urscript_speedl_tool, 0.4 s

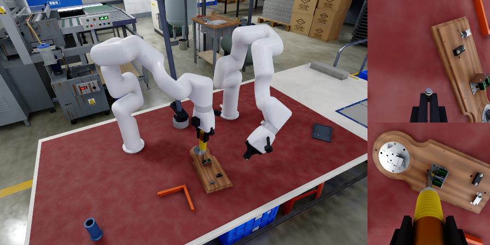R 51 657 771, -1 100 -1, 64 0 -77, 34. L 267 778 753, -64 68 -37, -76 -64 12, 2. Camera 858, -3 60 80, 100 6 0

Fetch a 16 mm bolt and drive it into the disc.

speedl(in_tool([0.000, 0.000, 0.000, 0.00, 0.00, 0.00]), a=5) # right
rq_move(196) # right
speedl(in_tool([0.010, 0.068, 0.068, -0.15, 0.06, 0.69]), a=5) # left
rq_move(255) # left
